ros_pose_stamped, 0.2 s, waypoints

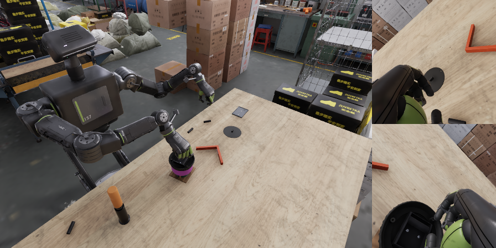R 490 174 147, -4 -1 -100, 98 19 -4, 14, tips 18 27 106, 18 67 108, 7 44 74, -10 40 66, -21 39 60. L 325 572 165, 0 -1 -100, -100 0 0, 13, tips 17 -27 106, 18 -66 108, 6 -44 73, -9 -40 66, -21 -39 59. Base. Camera 945 -295 884, -52 57 -64, 75 67 -1
right_pose: {position: {x: 0.4898, y: 0.1735, z: 0.1474}, orientation: {x: -0.635, y: -0.772, z: 0.017, w: 0.012}}
right_gripper: {position: 0.0135}
right_thumb: {thumb_x: 0.0175, thumb_y: 0.0268, thumb_z: 0.1063}
right_index: {index_x: 0.0175, index_y: 0.0670, index_z: 0.1080}
right_middle: {middle_x: 0.0066, middle_y: 0.0437, middle_z: 0.0745}
right_ring: {ring_x: -0.0101, ring_y: 0.0400, ring_z: 0.0657}
right_little: {little_x: -0.0211, little_y: 0.0392, little_z: 0.0597}
left_pose: {position: {x: 0.3254, y: 0.5724, z: 0.1655}, orientation: {x: 0.706, y: -0.708, z: 0.003, w: 0.001}}
left_gripper: {position: 0.0130}
left_thumb: {thumb_x: 0.0173, thumb_y: -0.0270, thumb_z: 0.1060}
left_index: {index_x: 0.0177, index_y: -0.0664, index_z: 0.1076}
left_middle: {middle_x: 0.0062, middle_y: -0.0437, middle_z: 0.0730}
left_ring: {ring_x: -0.0095, ring_y: -0.0404, ring_z: 0.0660}
left_little: {little_x: -0.0210, little_y: -0.0392, little_z: 0.0587}
base: {forward: 0.0000, left: 0.0000, turn_left: 0.000}

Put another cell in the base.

right_pose: {position: {x: 0.4898, y: 0.1736, z: 0.1472}, orientation: {x: -0.635, y: -0.772, z: 0.017, w: 0.012}}
right_gripper: {position: 0.0137}
right_thumb: {thumb_x: 0.0174, thumb_y: 0.0274, thumb_z: 0.1063}
right_middle: {middle_x: 0.0066, middle_y: 0.0437, middle_z: 0.0737}
right_ring: {ring_x: -0.0101, ring_y: 0.0400, ring_z: 0.0658}
right_little: {little_x: -0.0216, little_y: 0.0391, little_z: 0.0591}
left_pose: {position: {x: 0.3184, y: 0.5897, z: 0.1159}, orientation: {x: 0.706, y: -0.708, z: 0.002, w: 0.001}}
left_gripper: {position: 0.0139}
left_thumb: {thumb_x: 0.0174, thumb_y: -0.0262, thumb_z: 0.1064}
left_index: {index_x: 0.0178, index_y: -0.0672, index_z: 0.1080}
left_middle: {middle_x: 0.0062, middle_y: -0.0437, middle_z: 0.0748}
left_ring: {ring_x: -0.0095, ring_y: -0.0405, ring_z: 0.0662}
left_little: {little_x: -0.0208, little_y: -0.0393, little_z: 0.0591}
